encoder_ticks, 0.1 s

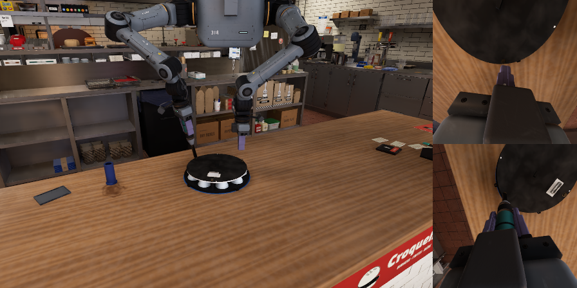R joints 78 44 -118 108 -54 -5 27, 336 -188 206, -18 17 -97, 83 56 -6, 35. L joints 72 11 -125 93 -52 -20 88, 332 53 124, 0 0 -100, -99 -13 0, 0. Torso joints 620. Base. Camera 1440 -32 597, -92 -2 -38, -3 100 0
2935,2545,710,3282,1433,1992,2358,35,2862,2173,627,3110,1452,1821,3053,0,620,0,0,2048

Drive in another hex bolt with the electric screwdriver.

2930,2543,708,3282,1437,1984,2358,1,2862,2174,627,3111,1451,1821,3054,0,620,0,0,2048
